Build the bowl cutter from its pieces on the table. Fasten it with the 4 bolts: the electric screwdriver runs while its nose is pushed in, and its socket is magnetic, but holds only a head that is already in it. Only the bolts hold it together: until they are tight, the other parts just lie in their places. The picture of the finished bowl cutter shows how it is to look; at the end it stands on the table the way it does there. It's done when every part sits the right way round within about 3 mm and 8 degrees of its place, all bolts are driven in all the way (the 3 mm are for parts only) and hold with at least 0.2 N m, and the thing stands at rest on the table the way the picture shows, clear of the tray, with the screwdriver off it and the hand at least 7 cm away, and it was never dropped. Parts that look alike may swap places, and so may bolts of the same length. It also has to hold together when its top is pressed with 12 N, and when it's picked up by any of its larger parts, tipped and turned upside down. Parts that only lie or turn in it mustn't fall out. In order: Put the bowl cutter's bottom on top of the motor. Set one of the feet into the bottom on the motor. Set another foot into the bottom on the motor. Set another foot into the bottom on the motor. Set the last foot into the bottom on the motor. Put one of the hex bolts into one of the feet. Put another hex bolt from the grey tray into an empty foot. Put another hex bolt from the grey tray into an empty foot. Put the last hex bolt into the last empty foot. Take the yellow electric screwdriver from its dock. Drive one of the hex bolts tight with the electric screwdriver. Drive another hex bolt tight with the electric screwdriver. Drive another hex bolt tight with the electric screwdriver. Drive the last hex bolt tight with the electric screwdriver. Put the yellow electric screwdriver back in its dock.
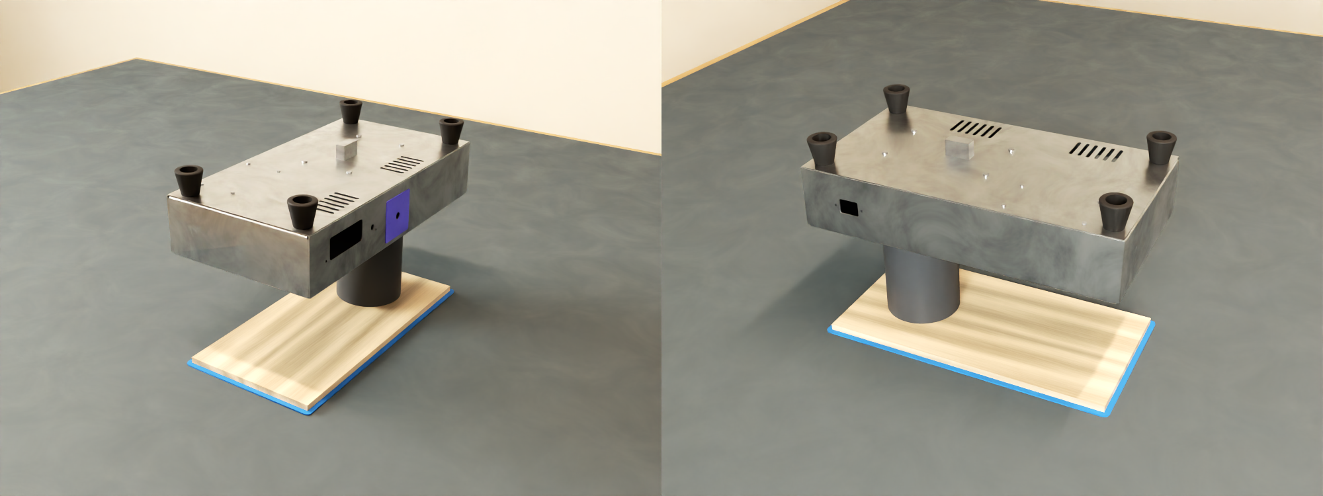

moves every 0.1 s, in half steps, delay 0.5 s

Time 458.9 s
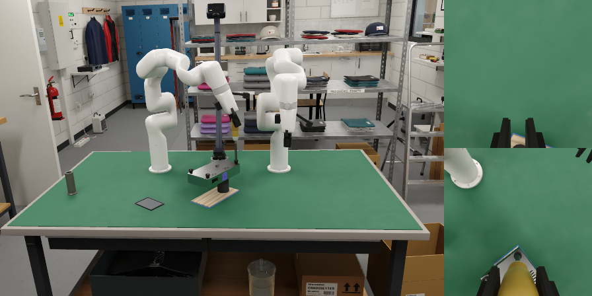C518 R512619680536593508524499403035e415563751 L568639661500600500475500403014e573565767

hold
hold
hold
hold
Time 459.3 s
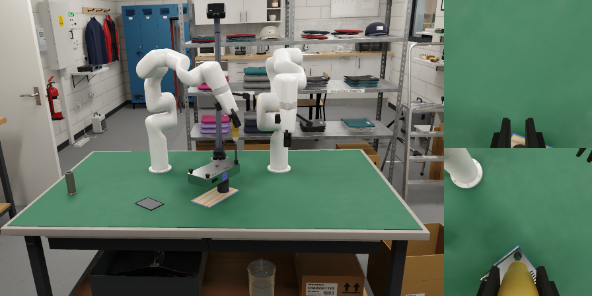C518 R512619680536593508524499403035e415563751 L568639661500600500475500403014e573565767

hold
hold
hold
hold
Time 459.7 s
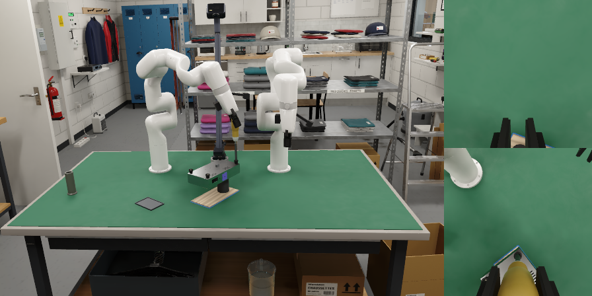C518 R512619680536593508524499403035e415563751 L568639661500600500475500403014e573565767

R500500500
hold
R499500499
R499500499
hold
R500500500
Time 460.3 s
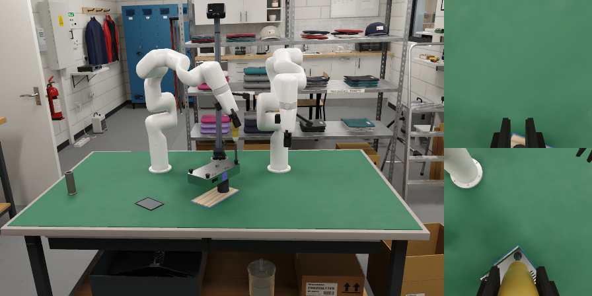C518 R512619680536593508524499403035e415563751 L568639661500600500475500403014e573565767

hold
hold
hold
hold
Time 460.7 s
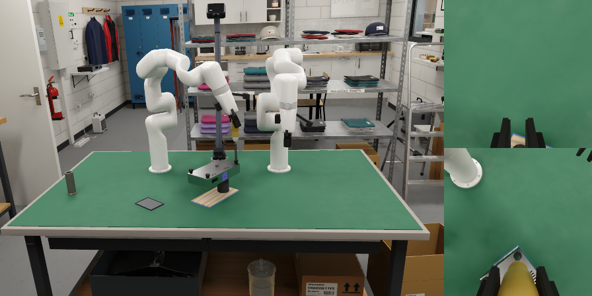C518 R512619680536593508524499403035e415563751 L568639661500600500475500403014e573565767

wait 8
R501500499
hold
R500500500
hold
hold
hold
hold
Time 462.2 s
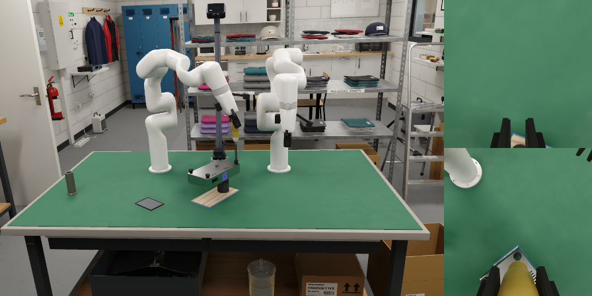C518 R512620680536593508524499403035e415563751 L568639661500600500475500403014e573565767

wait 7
R500504500
R500506500
R500508500
R500510500
R500512500
hold
hold
R500512500
hold
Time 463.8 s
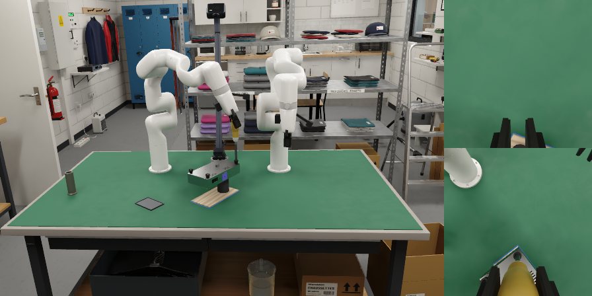C518 R512620680536593508524499403035e415563751 L568639661500600500475500403014e573565767

R500512500
R500512500
hold
R500514500
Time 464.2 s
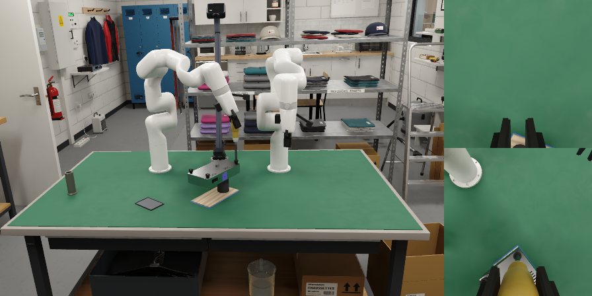C518 R512620680536593508524499403035e415563751 L568639661500600500475500403014e573565767

hold
hold
hold
hold
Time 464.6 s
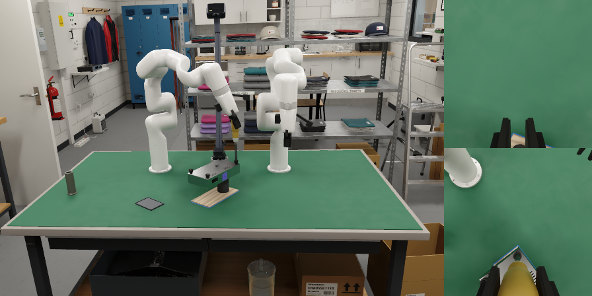C518 R512620680536593508524499403035e415563751 L568639661500600500475500403014e573565767

R500514500
hold
hold
hold
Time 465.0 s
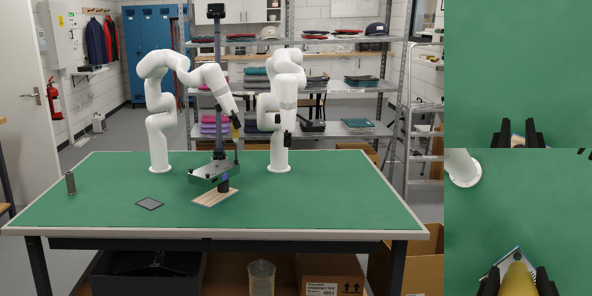C518 R512621679536593508524499403035e415563751 L568639661500600500475500403014e573565767

hold
hold
hold
hold
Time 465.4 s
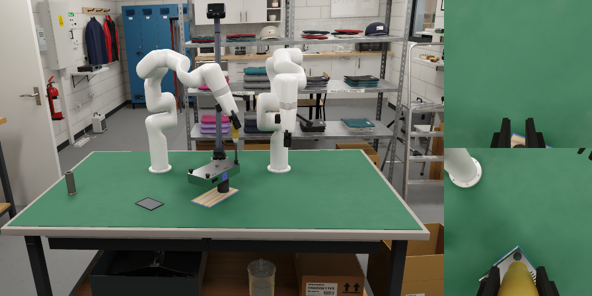C518 R512621679536593508524499403035e415563751 L568639661500600500475500403014e573565767

hold
hold
hold
R500512500
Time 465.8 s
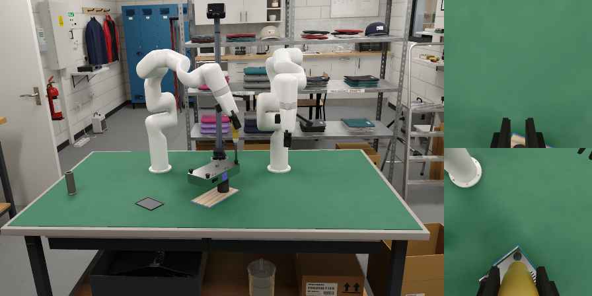C518 R512621679536593508524499403035e415563751 L568639661500600500475500403014e573565767

hold
R500514500
hold
hold
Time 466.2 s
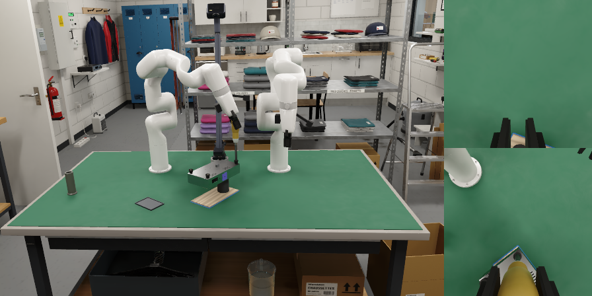C518 R512621679536593508524499403035e415563751 L568639661500600500475500403014e573565767

hold
hold
hold
R500514500
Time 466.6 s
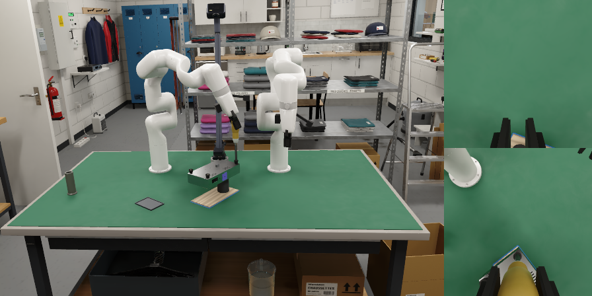C518 R512621679536593508524499403035e415563751 L568639661500600500475500403014e573565767

hold
hold
hold
hold
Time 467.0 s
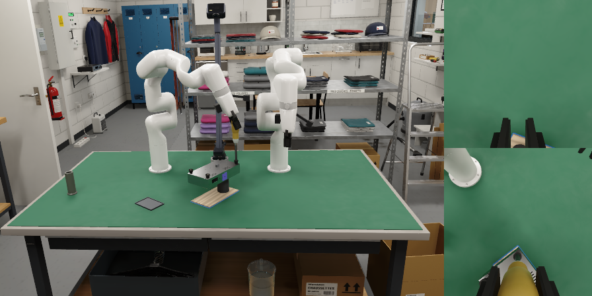C518 R512621679536593508524499403035e415563751 L568639661500600500475500403014e573565767

hold
R500514500
hold
hold
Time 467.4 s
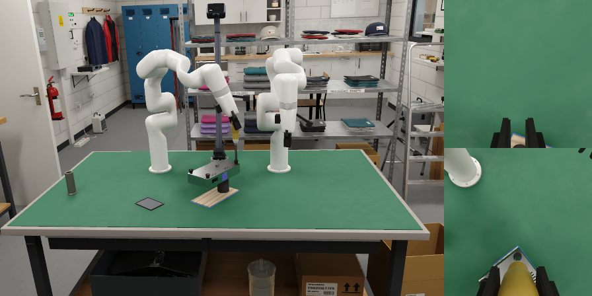C518 R512621679536593508524499403035e415563751 L568639661500600500475500403014e573565767

hold
hold
hold
R500514500
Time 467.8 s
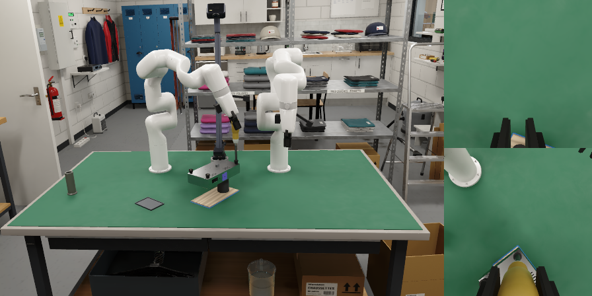C518 R512622679536593508524499403035e415563751 L568639661500600500475500403014e573565767

hold
hold
hold
hold
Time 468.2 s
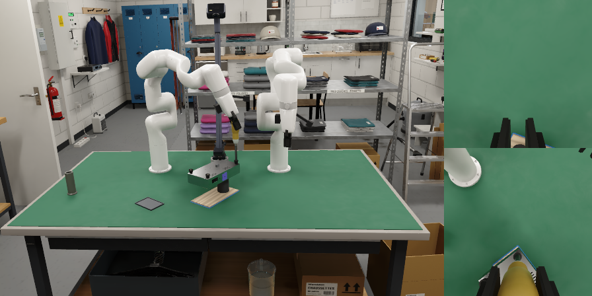C518 R512622679536593508524499403035e415563751 L568639661500600500475500403014e573565767

hold
hold
hold
R500508500
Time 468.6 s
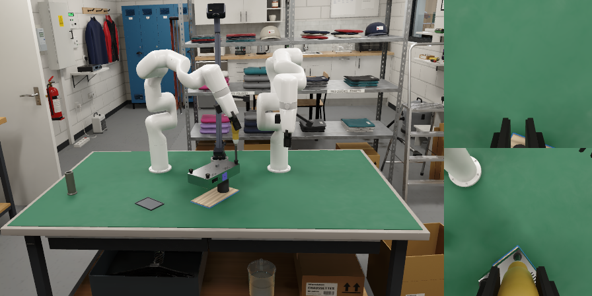C518 R513622680536593508524499403035e415563751 L568639661500600500475500403014e573565767

R500506500
R500506500
R500506500
R500504500
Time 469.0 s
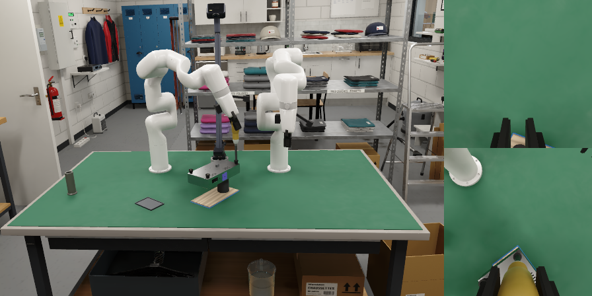C518 R513622680536593509525499403035e415563751 L568639661500600500475500403014e573565767

R500502500
hold
hold
hold
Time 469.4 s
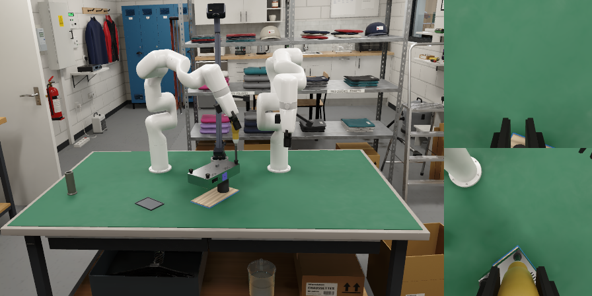C518 R513622680536593508524499403035e415563751 L568639661500600500475500403014e573565767

hold
hold
hold
hold
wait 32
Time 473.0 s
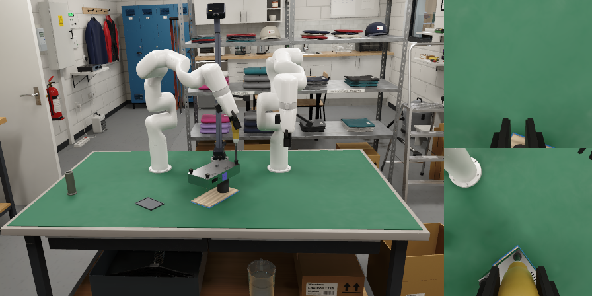C518 R513621680536593508524499403035e415563751 L568639661500600500475500403014e573565767

hold
hold
hold
hold
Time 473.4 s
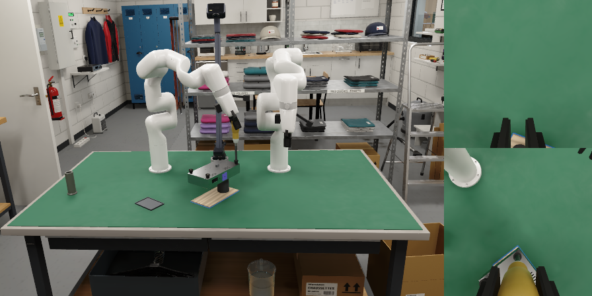C518 R513621680536593508524499403035e415563751 L568639661500600500475500403014e573565767

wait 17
R500498500
R499490501
R497472500
R499446499
R489428488
R471436475
R454444453
R443450438
R432470429
R429480426
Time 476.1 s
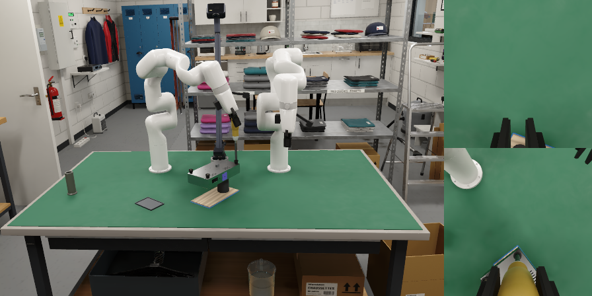C518 R512618680537593508524499403035e415563751 L568639661500600500475500403014e573565767

R428496425
R429514426
R439532434
R448544444
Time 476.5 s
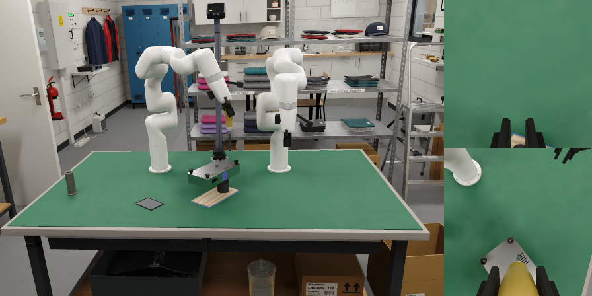C518 R504604671536593508524499403035e415563748 L568639661500600500475500403014e573565767

R458546454
R471540469
R488524484
R490518490
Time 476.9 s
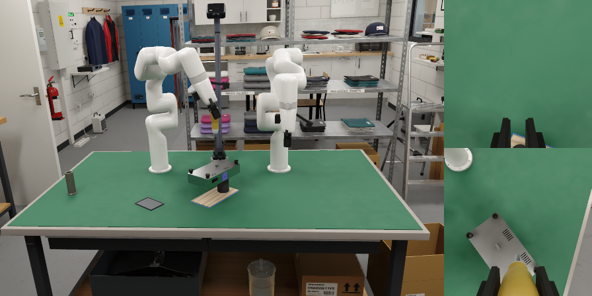C518 R488603654536593508524499403035e416564742 L568639661500600500475500403014e573565767

R493510493
R499502499
hold
hold
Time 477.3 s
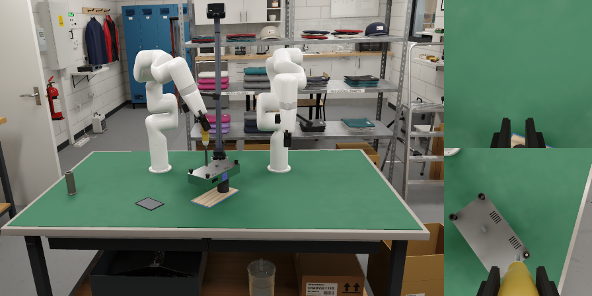C518 R479612645537593509524499403035e416566737 L568639661500600500475500403014e573565767

hold
hold
hold
hold
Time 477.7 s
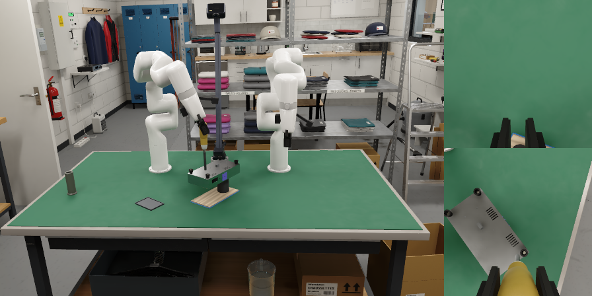C518 R478615643536593508524499403035e416566737 L568639661500600500475500403014e573565767

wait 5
R502500496
R506502489
R509504486
R509504486e499506482
R508504488
R503506492
R503506497
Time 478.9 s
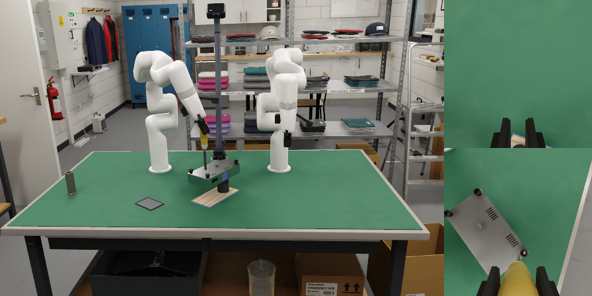C518 R478615643536593508524499403035e416566737 L568639661500600500475500403014e573565767

R501504499
R500502500
hold
hold
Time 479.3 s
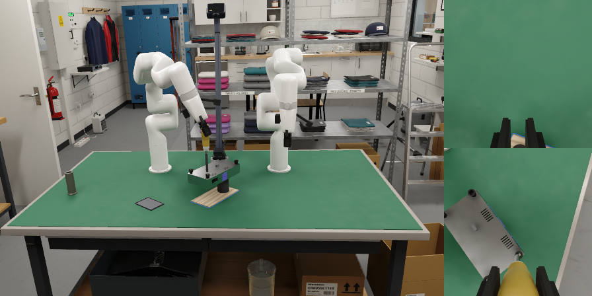C518 R480616640536593508524499403035e416567733 L568639661500600500475500403014e573565767

hold
hold
hold
hold
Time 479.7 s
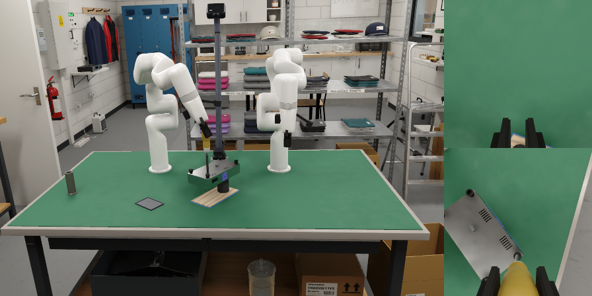C518 R481618639536593508524499403035e417567733 L568639661500600500475500403014e573565767

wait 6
R500500500
hold
R500502500
hold
R499500499
R499500499
hold
R500502500
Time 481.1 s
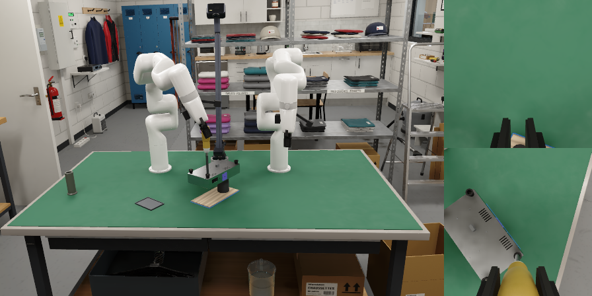C518 R481618639536593508524499403035e417567733 L568639661500600500475500403014e573565767

hold
R500500500
R500500500
hold
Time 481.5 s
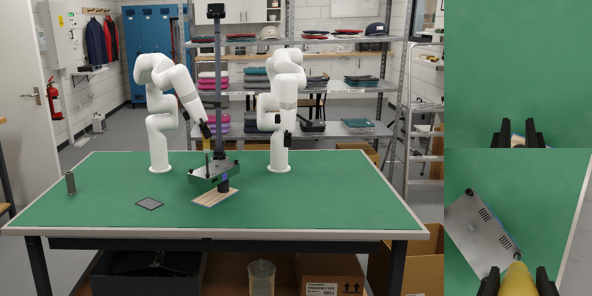C518 R481618639536593508524499403035e417567733 L568639661500600500475500403014e573565767

R500502500
hold
hold
hold
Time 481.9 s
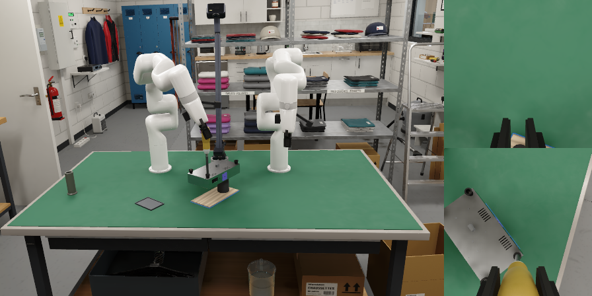C518 R481619639536593508524499403035e417567733 L568639661500600500475500403014e573565767

hold
hold
hold
hold
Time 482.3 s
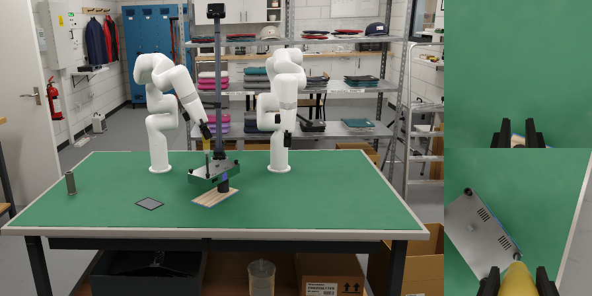C518 R481619639536593508524499403035e417567733 L568639661500600500475500403014e573565767

hold
hold
hold
hold
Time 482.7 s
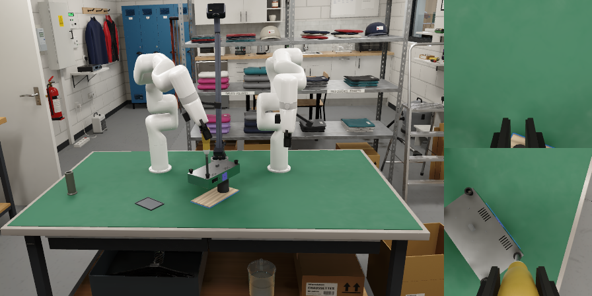C518 R481620639536593508524500403035e417567732 L568639661500600500475500403014e573565767

hold
hold
hold
R499500501
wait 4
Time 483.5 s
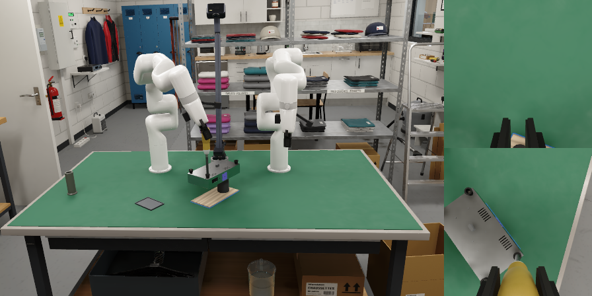C518 R481619639536593508524500403035e417567733 L568639661500600500475500403014e573565767

hold
hold
Re492500497
hold
